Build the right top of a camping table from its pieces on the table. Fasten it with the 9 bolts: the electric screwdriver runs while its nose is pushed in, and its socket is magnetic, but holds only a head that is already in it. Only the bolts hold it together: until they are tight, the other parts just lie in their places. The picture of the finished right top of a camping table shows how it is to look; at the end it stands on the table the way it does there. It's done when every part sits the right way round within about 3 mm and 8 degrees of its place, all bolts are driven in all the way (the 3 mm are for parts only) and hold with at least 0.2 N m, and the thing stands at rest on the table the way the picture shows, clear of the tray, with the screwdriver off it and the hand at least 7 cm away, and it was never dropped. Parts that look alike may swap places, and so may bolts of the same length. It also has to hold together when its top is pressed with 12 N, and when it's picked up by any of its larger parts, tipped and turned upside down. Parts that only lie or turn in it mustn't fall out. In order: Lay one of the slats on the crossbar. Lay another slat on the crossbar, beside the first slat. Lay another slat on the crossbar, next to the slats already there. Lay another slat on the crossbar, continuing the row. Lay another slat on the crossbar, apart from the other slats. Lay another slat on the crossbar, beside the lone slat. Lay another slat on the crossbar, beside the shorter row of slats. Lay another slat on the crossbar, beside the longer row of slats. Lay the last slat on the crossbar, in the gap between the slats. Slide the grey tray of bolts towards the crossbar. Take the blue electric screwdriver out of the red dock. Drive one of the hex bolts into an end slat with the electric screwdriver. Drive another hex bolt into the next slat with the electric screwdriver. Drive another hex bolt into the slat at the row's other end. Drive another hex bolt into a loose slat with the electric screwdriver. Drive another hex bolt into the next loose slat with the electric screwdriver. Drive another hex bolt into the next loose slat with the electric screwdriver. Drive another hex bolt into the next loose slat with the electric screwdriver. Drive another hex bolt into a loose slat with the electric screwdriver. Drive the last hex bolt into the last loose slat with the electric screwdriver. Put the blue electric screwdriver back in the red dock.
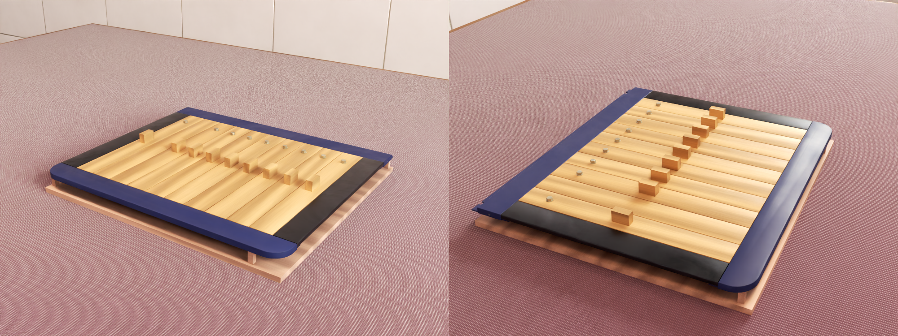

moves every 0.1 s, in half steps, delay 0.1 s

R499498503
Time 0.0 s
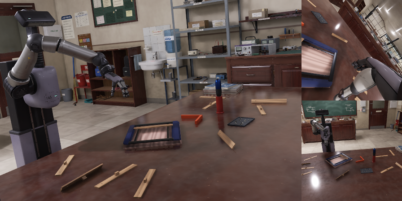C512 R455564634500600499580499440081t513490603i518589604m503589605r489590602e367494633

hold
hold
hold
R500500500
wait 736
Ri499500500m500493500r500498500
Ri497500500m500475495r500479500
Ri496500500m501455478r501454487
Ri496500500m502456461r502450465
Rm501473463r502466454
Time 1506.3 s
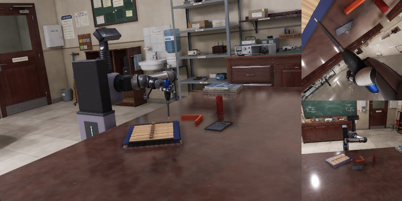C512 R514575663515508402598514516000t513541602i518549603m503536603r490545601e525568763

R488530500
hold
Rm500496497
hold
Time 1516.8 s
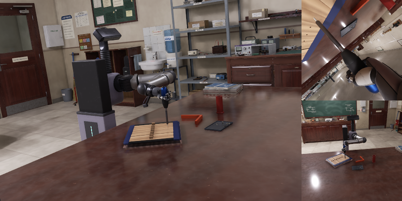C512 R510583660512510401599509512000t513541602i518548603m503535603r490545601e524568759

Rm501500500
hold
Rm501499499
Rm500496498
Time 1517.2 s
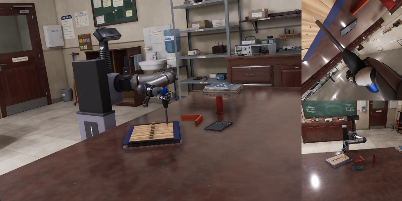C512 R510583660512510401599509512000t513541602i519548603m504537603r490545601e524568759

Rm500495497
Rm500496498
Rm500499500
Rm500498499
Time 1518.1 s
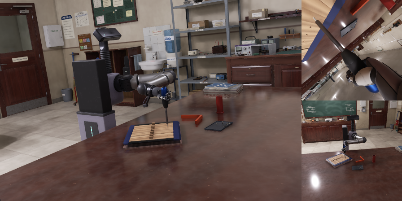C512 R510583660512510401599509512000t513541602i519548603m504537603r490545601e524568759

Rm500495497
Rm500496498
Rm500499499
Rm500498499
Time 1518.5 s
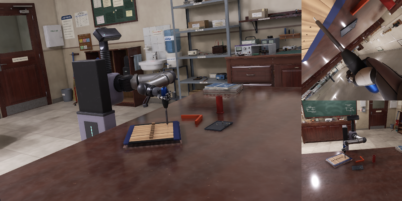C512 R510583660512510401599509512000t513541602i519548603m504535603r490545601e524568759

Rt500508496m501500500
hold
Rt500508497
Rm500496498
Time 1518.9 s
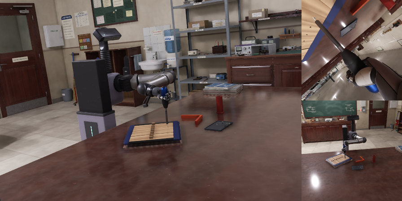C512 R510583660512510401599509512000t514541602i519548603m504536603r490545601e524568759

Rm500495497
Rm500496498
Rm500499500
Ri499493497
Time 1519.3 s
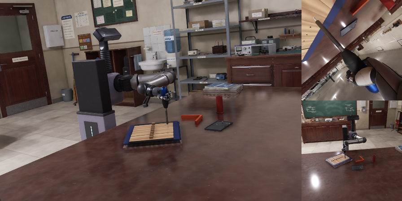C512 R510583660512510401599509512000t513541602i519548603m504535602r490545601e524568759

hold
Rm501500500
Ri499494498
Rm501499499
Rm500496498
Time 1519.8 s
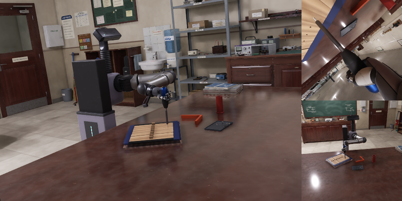C512 R510583660512510401599509512000t513541602i518548603m504536603r490545601e524568759

Rm500495497
Rm500496498
Rm500499500
Rm500499499
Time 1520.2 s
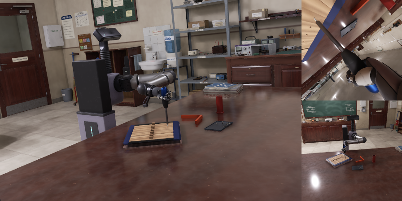C512 R510583660512510401599509512000t513540602i518548603m504535603r490545601e524568759

hold
Rm500499499
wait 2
Rm501500500
hold
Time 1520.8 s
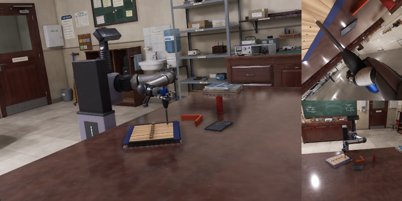C512 R510583660512510401599509512000t513541602i518548603m503536602r490545601e524568759

hold
Rm500497498
Rm500496498
hold
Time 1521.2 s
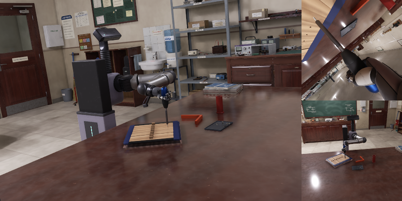C512 R510583660512510401599509512000t513541602i518548603m504536602r490545601e524568759

Rm500500501
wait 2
Rm501499499
hold
Rm500498499
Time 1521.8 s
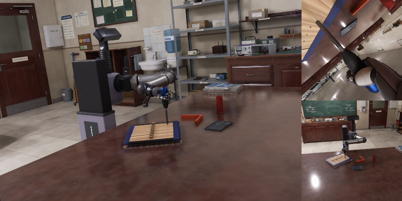C512 R510583660512510401599509512000t513541602i518548603m504536603r490545601e524568759

Rm500496498
R499494503
Rm501499500
Rt499509496m501501501
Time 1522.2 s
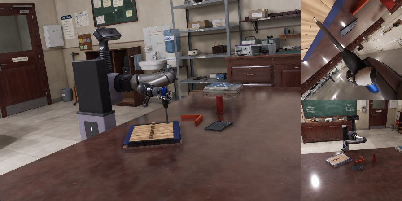C512 R510583660511510401599509512000t513541602i518548603m503535603r490545601e524568759

hold
Rm500497498
Rm500495497
R499498503t499508497m500496498
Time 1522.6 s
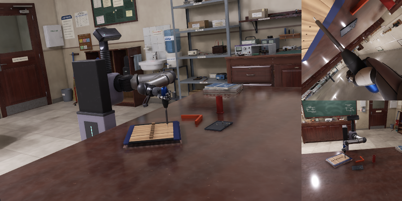C512 R511583660512510401599509512000t513541602i518548603m504536603r490545601e524568759

R499500503m500498499
R498500501
R497500502m501500500
R497500502
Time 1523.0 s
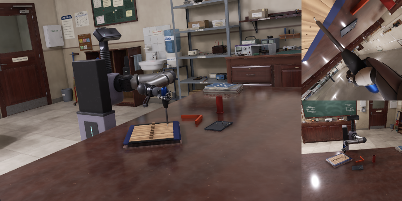C512 R511583659512510401599509512000t513541602i518548603m503536603r490545601e524568759

hold
R499502503m500496498
R499496503
Rt499509496m500497498
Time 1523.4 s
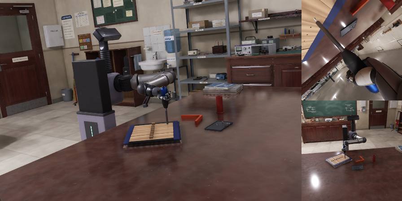C512 R510583660511510401599509512000t513541602i518548603m503536603r490545601e524568759

Rm501501500
hold
R499496503m501500500
Rt499508497m500496499
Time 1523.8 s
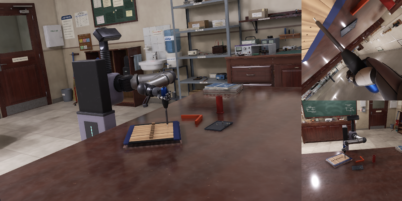C512 R510583660512510401599509512000t513541602i518548603m504537603r490545601e524568759

Rm500495498
Rm500496498
Rm501500500
hold
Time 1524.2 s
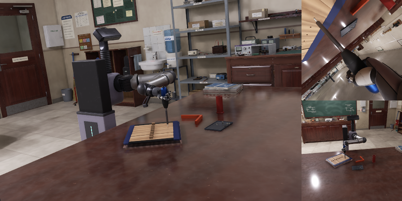C512 R510583659512510401599509512000t513541602i518548603m503535603r490545601e524568759

hold
Rm500497498
Rm500496497
Rm500496498
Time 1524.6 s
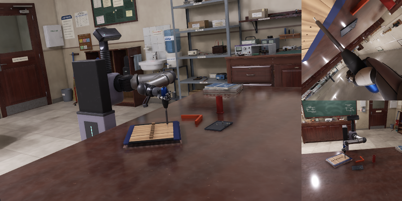C512 R510583659512510401599509512000t513541602i518548603m504536603r490545601e524568759

Rm500499500
Rm500501501
hold
Rm501500500
Rm501498499
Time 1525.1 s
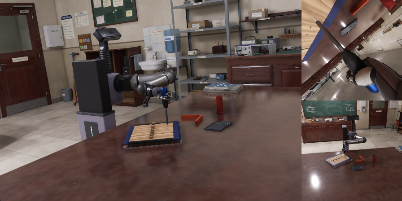C512 R510583659512510401599509512000t513541602i518548603m503537603r490545601e524568759

hold
Rm500496498
hold
Rm500498499
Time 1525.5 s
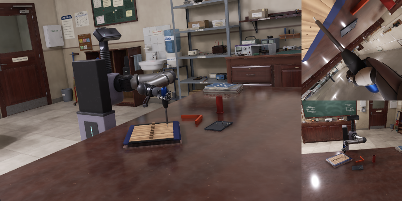C512 R510583659512510401599509512000t513541602i518548603m504536603r490545601e524568759

Rm501501500
hold
Rm501499500
Rm500496498
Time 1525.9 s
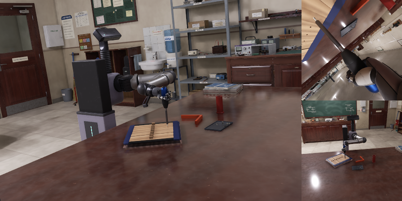C512 R510583659512510401599509512000t513541602i518548603m504537603r490545601e524568759

hold
hold
Rm501501501
hold
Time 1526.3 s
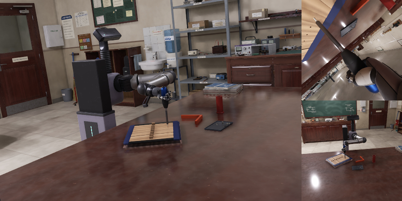C512 R510583659512510401599509512000t513541602i518548603m503536603r490545601e524568759

Rm501500500
Rm500497498
Rm500496498
hold
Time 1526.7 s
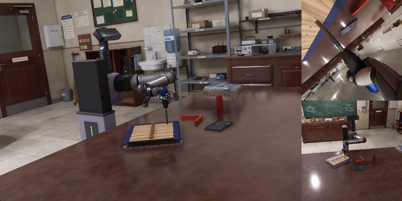C512 R510583659512510401599509512000t513541602i518548603m504537603r490545601e524568759

Rm501500500
hold
Rm501499500
Rm500496498
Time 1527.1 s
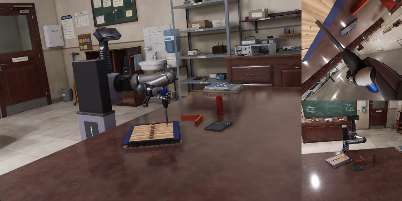C512 R510583659512510401599509512000t513541602i518548603m504537603r490545601e524568759

hold
Rm500497498
Rm501501501
hold
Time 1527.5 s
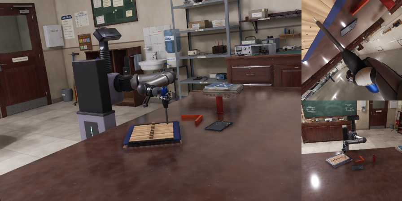C512 R510583659512510401599509512000t513541602i518548603m503536603r490545601e524568759

Rm501499500
Rm500496498
hold
hold
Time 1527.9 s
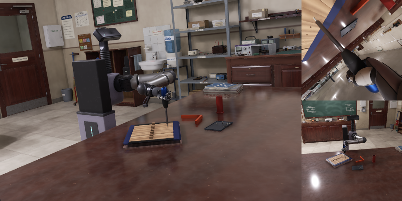C512 R510583659512510401599509512000t513541602i518548603m504537604r490545601e524568759

Rm501500500
hold
hold
Rm501497498
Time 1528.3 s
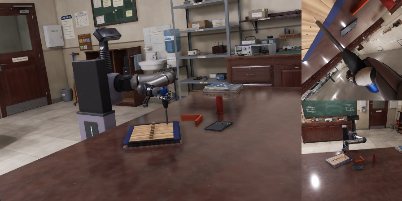C512 R510583659512510401599509512000t513541602i518548603m503537604r490545601e524568759

Rm500496498
hold
Rm500496498
Rm501500500
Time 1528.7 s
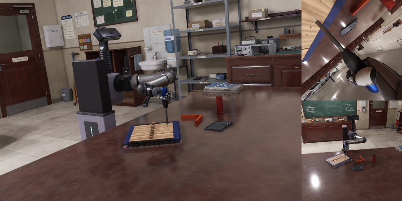C512 R510583659512510401599509512000t513541602i518548603m503536603r490545601e524568759

hold
Rm500499499
Rm500496498
hold
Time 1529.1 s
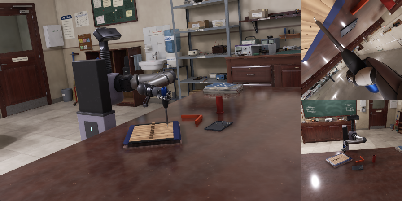C512 R510583659512510401599509512000t513541602i518548603m504537603r490545601e524568759

Rm501499500
Rm501500500
R499494503
Rm500497498
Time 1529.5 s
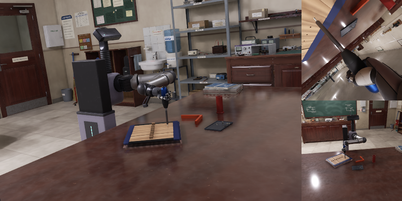C512 R510583659512510401599509512000t513541602i518548603m504537603r490545601e524568759

R499492503m500496498
hold
R499496503m501499500
Rm501500500
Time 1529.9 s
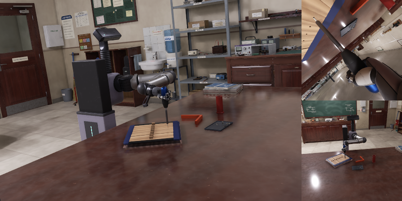C512 R510583659511510401599509512000t513541602i518548603m503536603r490545601e524568759

R499500503
Rm500497498
R500500504m500496498
hold
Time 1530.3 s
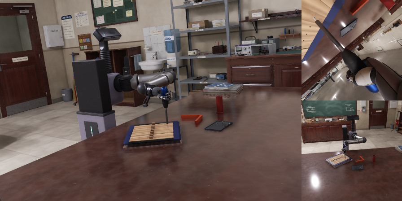C512 R510583659512510401599509512000t513541602i518548603m504537603r490545601e524568759

Rm501499500
R498500504m501500500
hold
R498502501m500497498
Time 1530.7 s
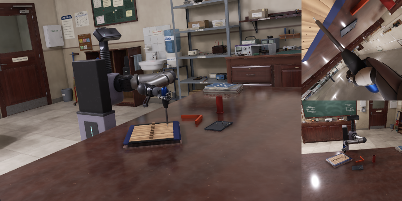C512 R511583660512510401599509512000t513541602i518548603m504537604r490545601e524568760

R499496503m500496498
hold
R499496503m501499500
Rm501500500
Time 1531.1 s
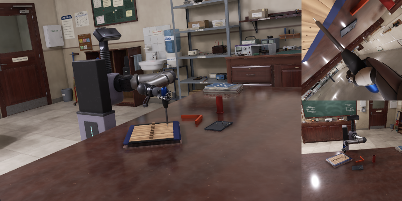C512 R511583660511510401599509512000t513541602i518548603m503536603r490545601e524568760

hold
Rm500497498
Rm500496498
hold
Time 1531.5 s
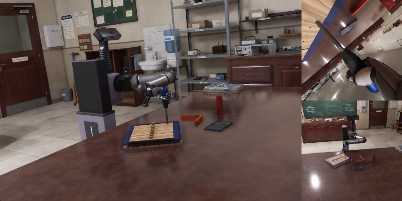C512 R511583660512510401599509512000t513541602i518548603m504537603r490545601e524568760

Rm501499500
Rt500509496m501500500
hold
Rm500497498
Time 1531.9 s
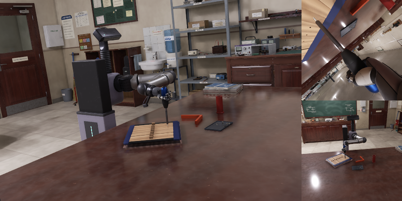C512 R511583660512510401599509512000t513541602i518548603m504537604r490545601e524568760

Rt499508497m500496498
hold
Rm501499500
Rm501500500
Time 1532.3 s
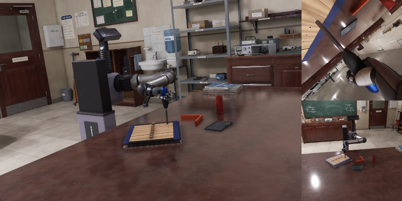C512 R511583660511510401599509512000t513541602i518548603m503536603r490545601e524568760

Rt500509496
Rm500497498
Rm500496498
Rt499508497
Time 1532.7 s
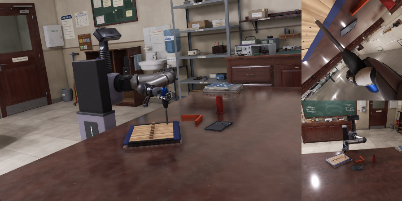C512 R511583660512510401599509512000t513541602i518548603m504537603r490545601e524568760

Rm501499500
hold
Rt500509496
Rm500497498
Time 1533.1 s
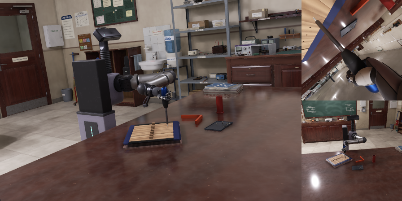C512 R511583660512510401599509512000t513540602i518548603m504537604r490545601e524568760

Rm500496497
hold
Rm501499500
Rt500508497m501500501
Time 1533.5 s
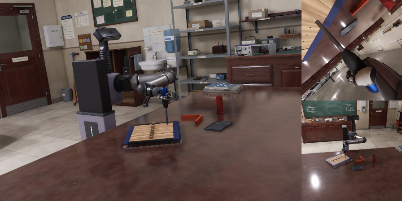C512 R511583660512510401599509512000t513541602i518548603m503536602r490545601e524568760

hold
Rm500496498
Rm500495497
Rt499509496m500496498
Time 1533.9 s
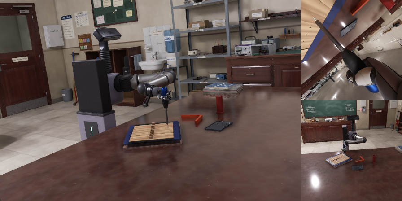C512 R511583660512510401599509512000t514541602i518548603m504536604r490545601e524568760

Rm500499499
hold
Rm501501500
Rt500508497m501500500
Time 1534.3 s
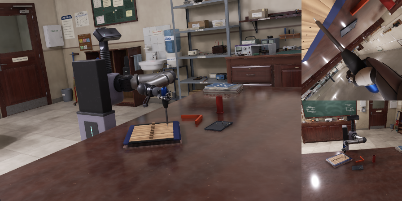C512 R511583660512510401599509512000t513541602i518548603m503536603r490545601e524568760

Rm501499500
Rm500496498
hold
hold
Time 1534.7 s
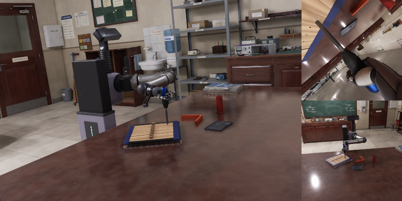C512 R511583660511510401599509512000t513541602i518548603m503536603r490545601e524568760

Rm501500501
hold
Rm501500500
Rm501496497
